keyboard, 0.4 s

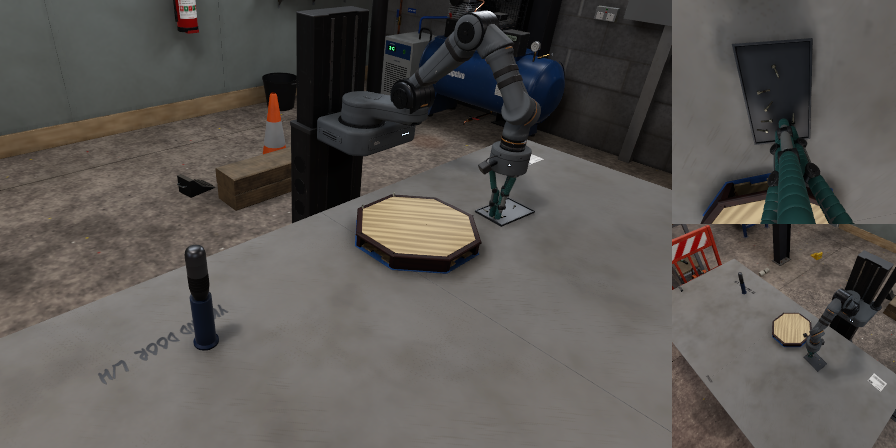R 476 699 1236, -1 100 0, 96 1 -29, 5. Base. Camera 715, 2 52 85, 100 -4 0

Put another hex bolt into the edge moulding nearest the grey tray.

> a4 r1 s2 e8 x5
